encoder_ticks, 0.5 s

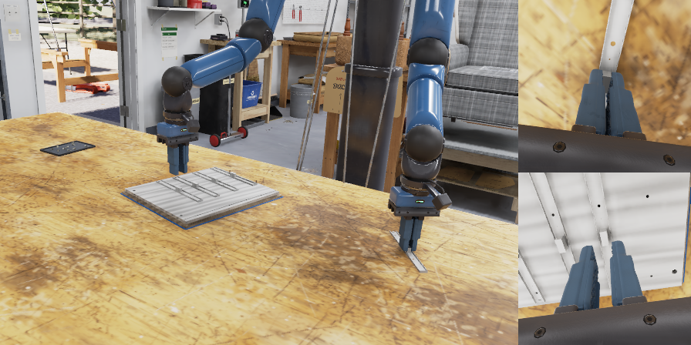R joints 4 19 59 1 -78 97, 534 -240 838, 0 1 -100, 98 -19 0, 17. L joints 19 10 60 0 -70 -161, 444 343 778, 0 0 -100, 62 -78 0, 7. Torso joints 832. Base. Camera 1425 594 1244, -79 -52 -32, -56 83 5
2088,2262,2719,2058,1162,3157,17,2266,2162,2729,2046,1255,222,7,832,0,0,2048

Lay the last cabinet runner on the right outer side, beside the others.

2088,2262,2719,2058,1162,3156,17,2266,2155,2755,2046,1236,222,0,832,0,0,2048
